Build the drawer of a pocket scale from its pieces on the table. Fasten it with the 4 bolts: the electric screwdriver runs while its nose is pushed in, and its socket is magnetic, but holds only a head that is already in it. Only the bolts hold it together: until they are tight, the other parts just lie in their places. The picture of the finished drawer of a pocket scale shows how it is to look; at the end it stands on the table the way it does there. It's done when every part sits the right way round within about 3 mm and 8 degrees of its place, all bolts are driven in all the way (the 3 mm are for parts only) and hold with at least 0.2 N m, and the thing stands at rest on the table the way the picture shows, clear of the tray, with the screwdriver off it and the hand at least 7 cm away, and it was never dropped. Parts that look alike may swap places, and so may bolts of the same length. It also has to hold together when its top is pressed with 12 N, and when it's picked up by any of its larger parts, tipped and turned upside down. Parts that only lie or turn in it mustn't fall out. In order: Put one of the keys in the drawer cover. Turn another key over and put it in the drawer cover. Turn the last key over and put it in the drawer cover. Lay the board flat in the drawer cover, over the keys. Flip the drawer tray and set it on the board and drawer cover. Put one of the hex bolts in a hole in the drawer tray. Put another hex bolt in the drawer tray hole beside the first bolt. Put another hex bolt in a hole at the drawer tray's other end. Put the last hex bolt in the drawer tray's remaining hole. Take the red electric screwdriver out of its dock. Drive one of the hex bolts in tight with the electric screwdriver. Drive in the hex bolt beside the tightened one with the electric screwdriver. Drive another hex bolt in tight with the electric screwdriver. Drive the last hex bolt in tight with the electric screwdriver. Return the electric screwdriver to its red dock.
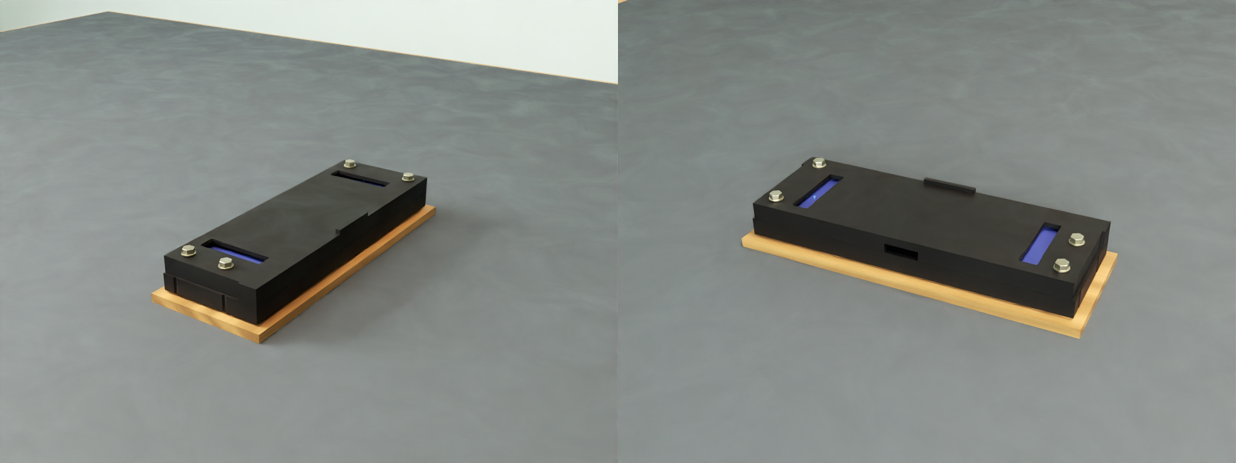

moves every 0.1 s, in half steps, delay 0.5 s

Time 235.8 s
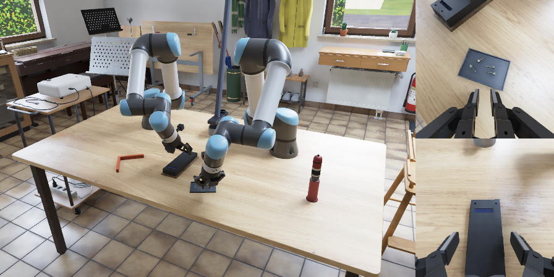C526 R464692598526582551589500455085 L495695531486588545595500530020

L487502518520532496500
L485502519520532494500
L486502516520532494500
L486502516520532496500
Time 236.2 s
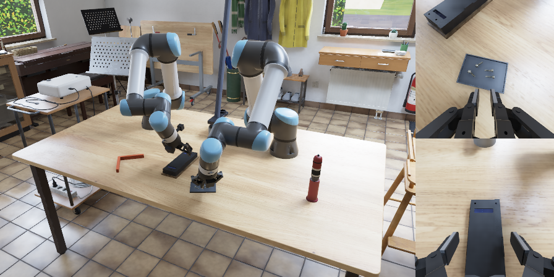C526 R465692598526582551589500455085 L494696534494584554599496516020

L486502516520532496500
L486502516520534496500
L486500516520534496500
L486500516520532496500
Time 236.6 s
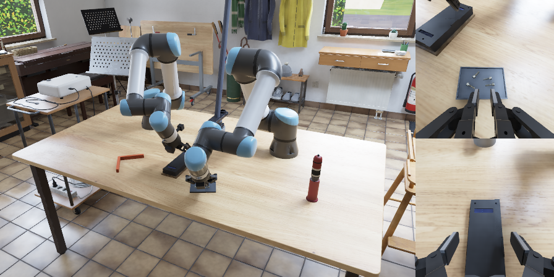C526 R464692598526582551589500455085 L491696538511576564599493491020

L484500517518532495500
L486502516518532495500
L487502514518528495500
L491502509514522497500
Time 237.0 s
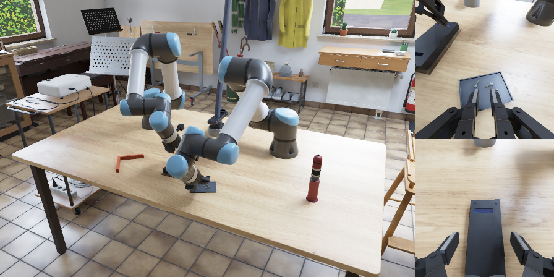C526 R464692598526582551589500455085 L488696541527567569595493469020

L494502506510516497500
L496502502506510499500
hold
L500500500
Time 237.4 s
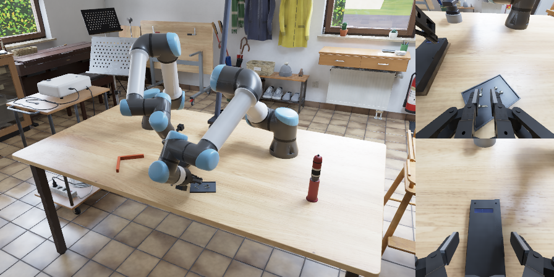C526 R464692598526582551589500455085 L485696544546556569585497447020

hold
hold
L500500500
hold
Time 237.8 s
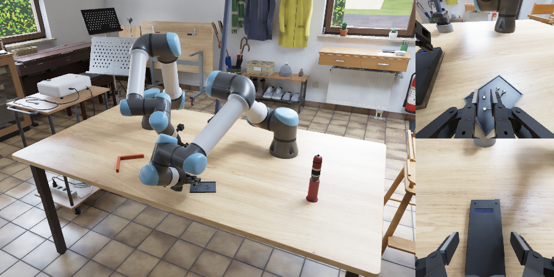C526 R464692598526582551589500455085 L483696546555550567577500436020

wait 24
L500500500500500500494
L499502503
L500504504
L502506504
L505508504
L505510504
L505508504
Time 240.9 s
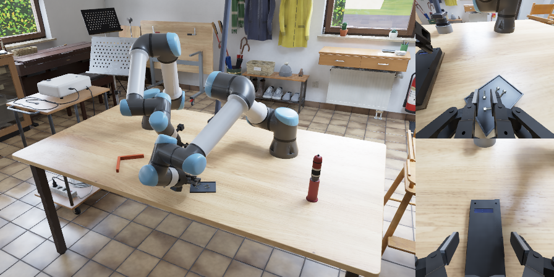C526 R464692598526582551589500455085 L483696546555550567577500436014

L505508504
L503508505
L502510504
L502508504
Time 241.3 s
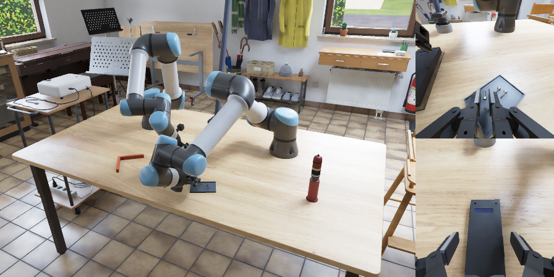C526 R464692598526582551589500455085 L484698547555550567577500436014

L502508504
L500508504
L502508504
L503506501
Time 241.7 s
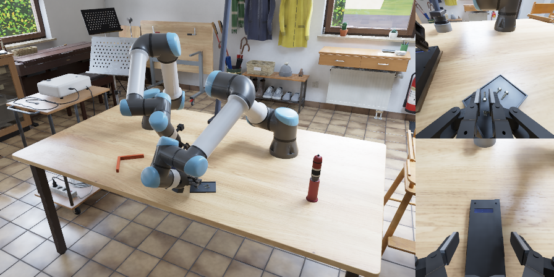C526 R464692598526582551589500455085 L485700548555550567577500436014

L503506501
L501508502
L501508502
L500508500
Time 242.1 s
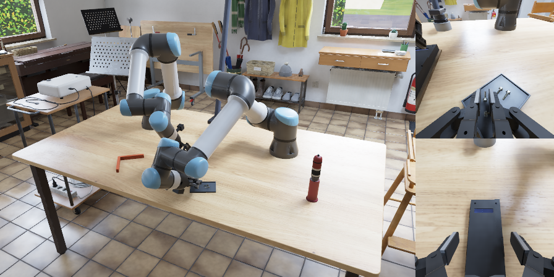C526 R464692598526582551589500455085 L485701548555550567577500436014

L500500500
hold
hold
hold
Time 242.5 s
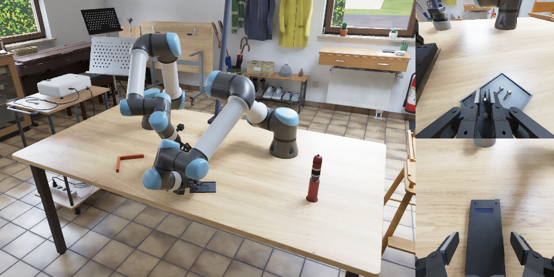C526 R464692598526582551589500455085 L485703549555550567577500436014

hold
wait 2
L500498500
L500498500500500500493
hold
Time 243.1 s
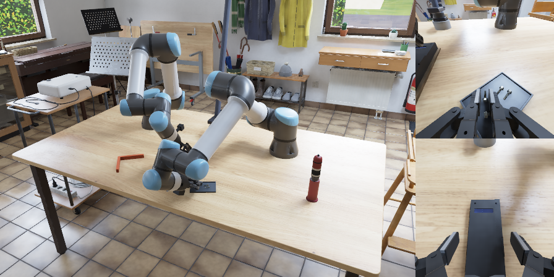C526 R464692598526582551589500455085 L485703549555550567577500436014

hold
hold
L500500500500500500497
hold
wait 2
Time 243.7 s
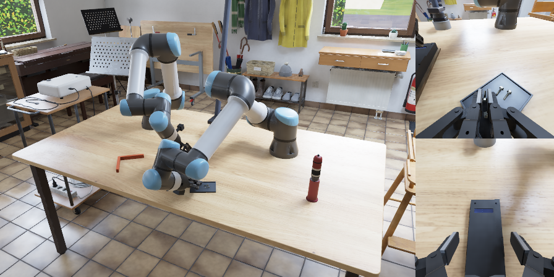C526 R464692598526582551589500455085 L485703549555550567577500436008

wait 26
L500498500
R500504500 L502494499
R498510501 L502488499
R498518501 L500480500
R500524500 L498470501
R500528500 L500460504498498501500
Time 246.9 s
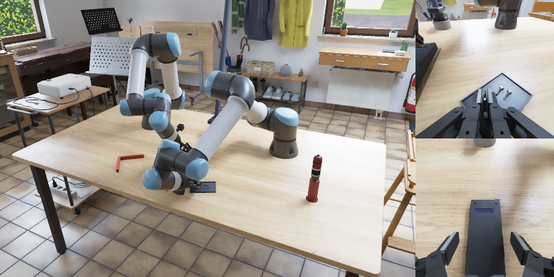C526 R464692598526582551589500455085 L485703549555550567577500436008

R500528500 L504454507496498502500
R502526499 L508454516491498505500
R502520499 L514456526486498508500
R500514500 L520456542480498513500
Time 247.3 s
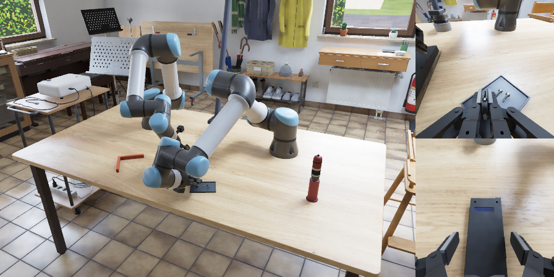C526 R464696598526582551589500455085 L486699549555550567577500436008

R499508498 L524460553474496519500
L526458561468496521500
R500502500500500500475 L527458563467496522500
R500500500 L526460561468496521500
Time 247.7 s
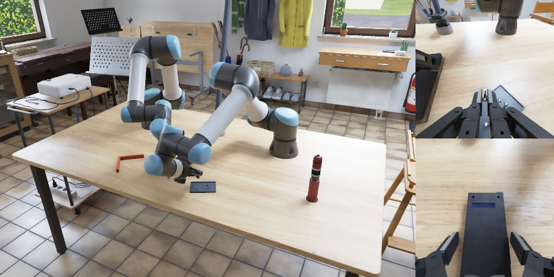C526 R465701598526582552589500455085 L487689552552556564578499437008

L527462560468494521500
L524462562467494522500
L518464560467494522500
R500500500 L508478562468496521500
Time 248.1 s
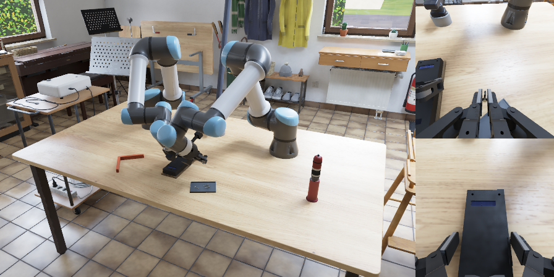C526 R464702598526582551589500455076 L493680565541575551580497440008

L496498561470496520500
L481514562468496521500
L470524563468494521500
L465532562468494521500
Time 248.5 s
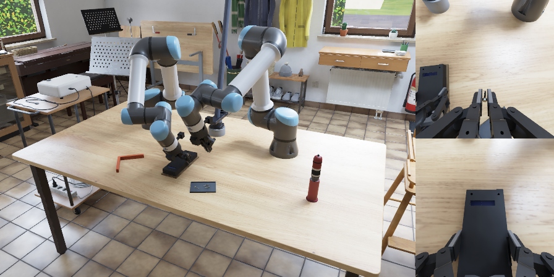C526 R464702598526582551589500455072 L498672578526591532583496445008

L461536559468496521500
L460538557468496521500
L464536555468496521500
L466538555468496521500
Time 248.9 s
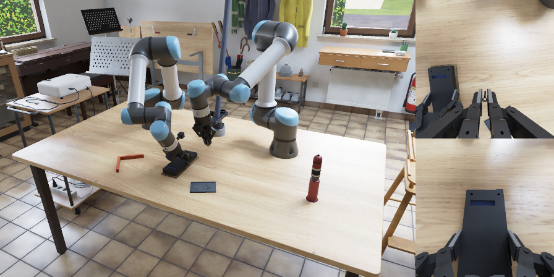C526 R464702598526582551589500455072 L495675592511599511586496448008

L464540548472496519500
L469540539479496516500
L477532528484498513500
L489526517490498507500
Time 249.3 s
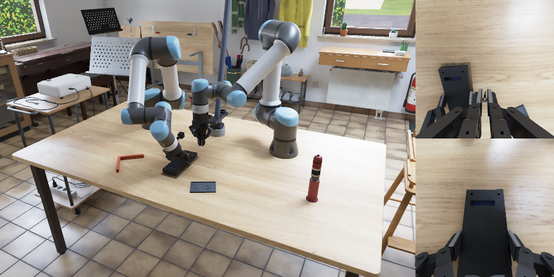C526 R464702598526582551589500455072 L487682605496599487588497452008

L495520507
L498510501
hold
hold
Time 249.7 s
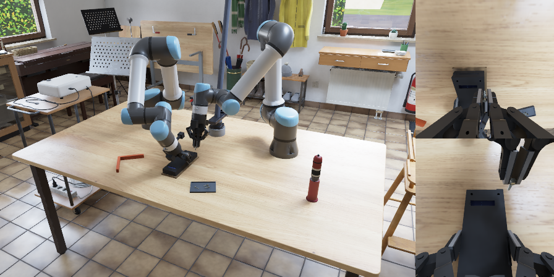C526 R464702598526582551589500455072 L481689613487595472589499455008

hold
hold
hold
hold
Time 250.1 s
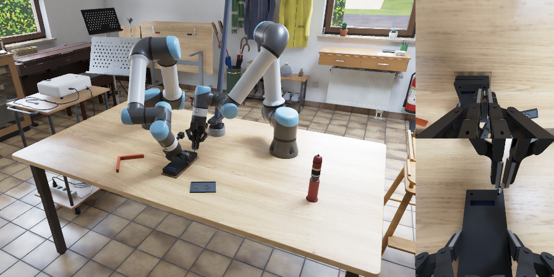C526 R464702598526582551589500455072 L480693614485594469589500455008

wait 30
L501504502
L499508503
L499510503
hold
hold
hold
hold
hold
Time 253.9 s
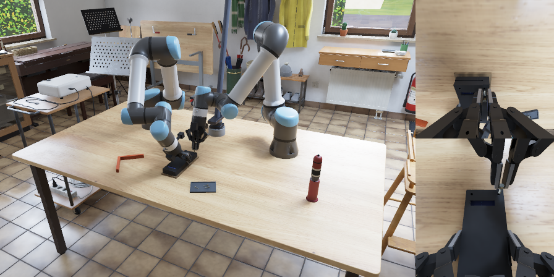C526 R464702598526582551589500455072 L480694614485594469589500455008

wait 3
L500502500
L500504500
L502504499
L500504500
L500504500
L500506500
L502506499
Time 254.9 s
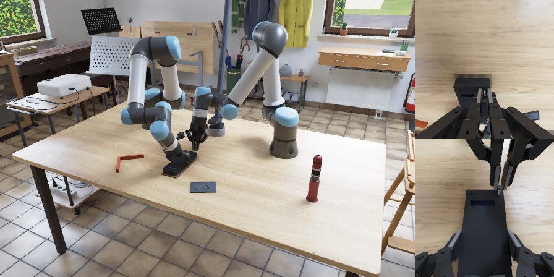C526 R464702598526582551589500455072 L480694615485594469589500455008

L502506499
L500506500
L501504502
hold
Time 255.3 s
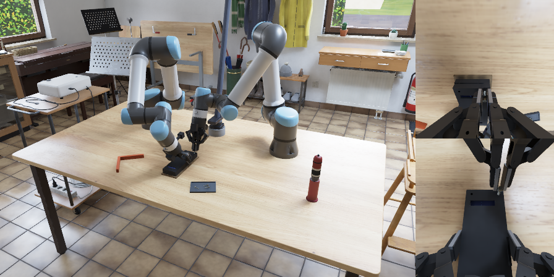C526 R464702598526582551589500455072 L480695615485594469589500455008

hold
L500500500
hold
hold
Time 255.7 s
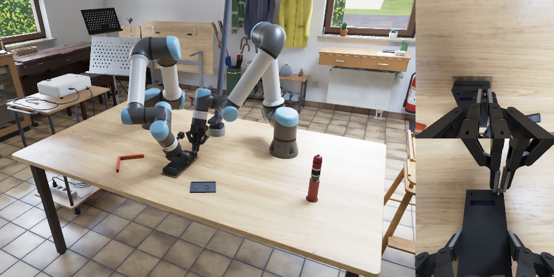C526 R464702598526582551589500455072 L480696615485594469589500455008

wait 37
L500500500500500500514
hold
hold
hold
hold
L500496500
L500490500
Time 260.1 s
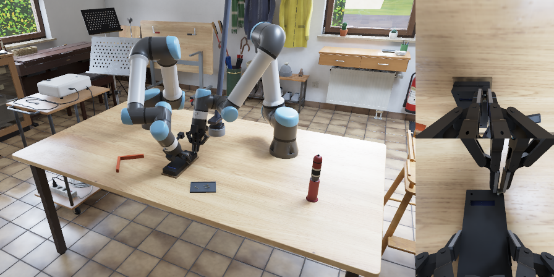C526 R464702598526582551589500455072 L480697615485594469589500455013

L501480497500498500500
L506474494500496500503
L516472487503490501503
L528474476505484502495
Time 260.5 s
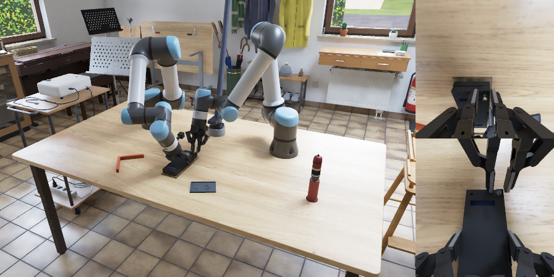C526 R464702598526582551589500455072 L480697615485594469589500455022

L542480464505476502500
L554492453507470501500
L560500446508466502500
L560502443508464502500
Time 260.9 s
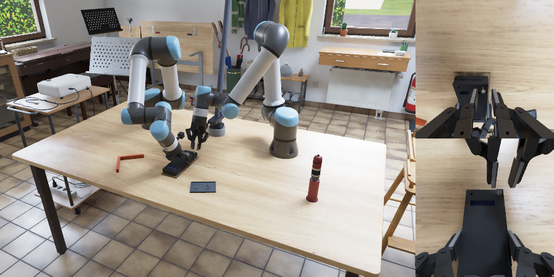C526 R464702598526582551589500455072 L482691613485594469591501459025

L563502444507464501500
L562500447507466501500
L560500448508466502500
L563502448509464500500
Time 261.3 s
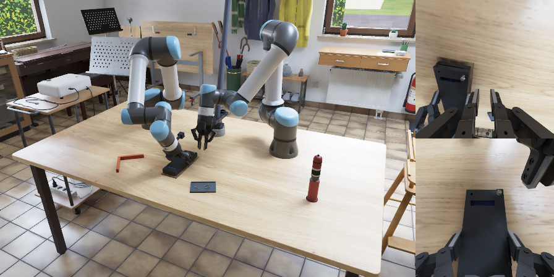C526 R464702598526582551589500455072 L491689605489595471597504475020

L553500447507464501500
L541498444507464501500
L518498441507464501500
L495500439508464502500
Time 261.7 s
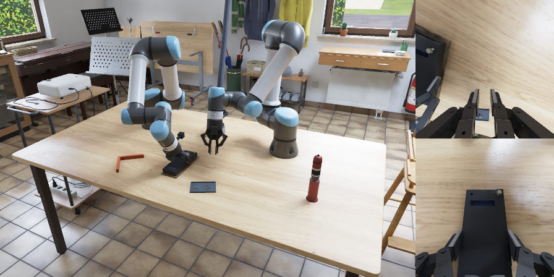C526 R464702598526582551589500455072 L504689593494597475600507502020

L471502441508464502500
L451500442508466502500
L441500445507466501500
L441500445508464502500
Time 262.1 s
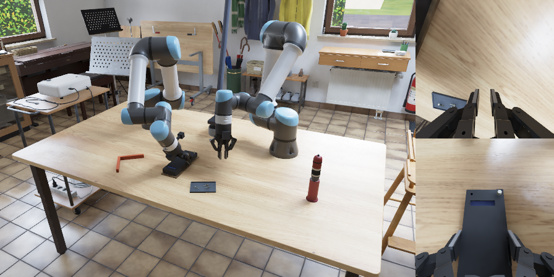C526 R464702598526582551589500455072 L515689582498598481595508529020

L443502444508466502500
L445504443506466503500
L444504441507466505500
L444502441509466504500
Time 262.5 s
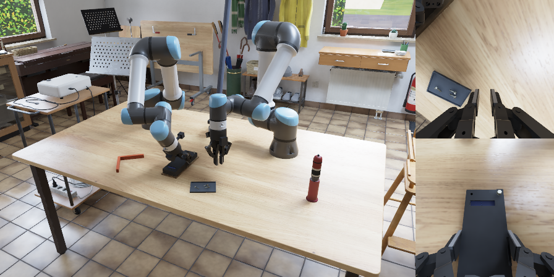C526 R464702598526582551589500455072 L507689569501599487584506553020

L450508448506470503500
L459516456506474503500
L471522470504480503500
L481524481502488504500
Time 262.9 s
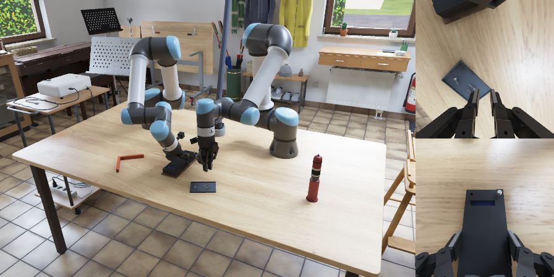C526 R464702598526582551589500455072 L493690555502600494564503576020

L488526490501494502500
L496522497
L500514500
hold
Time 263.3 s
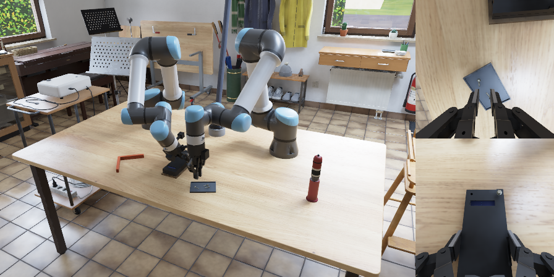C526 R464702598526582551589500455072 L485692546501600500549500587020

hold
hold
hold
hold
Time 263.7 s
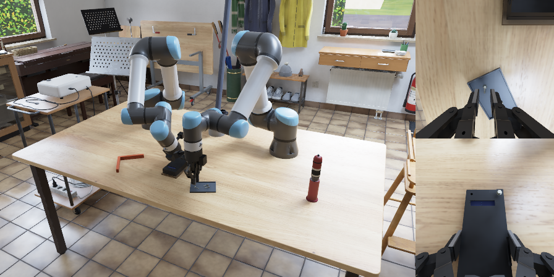C526 R464702598526582551589500455072 L483697544501600500545499589020

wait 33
L500500500500500500494
L500502500
L500504500
L502506499
L499508498
L499512498
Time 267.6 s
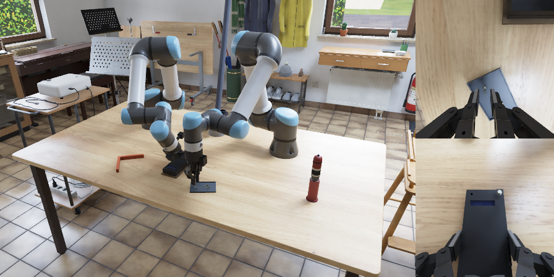C526 R464702598526582551589500455072 L483697544500600500546500589020

L499512498
L500510500
L501510502
L501510502
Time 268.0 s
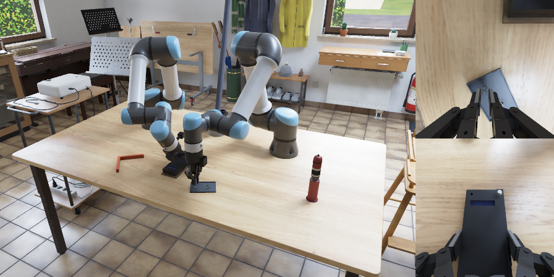C526 R464702598526582551589500455072 L483699544501600500546499589014

L500508500
L500508500
L502508499
L502506499
